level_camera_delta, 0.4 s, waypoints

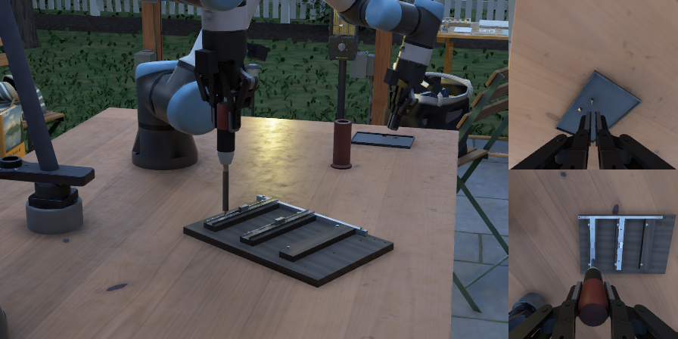R -47 349 1364, 1 100 1, 72 0 -69, 31. L 350 510 1960, -25 97 -7, 28 0 -96, 5. Camera 1324, 0 31 95, 100 0 0

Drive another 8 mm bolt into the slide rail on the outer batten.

R496503496500500500479 L492514500506503476502
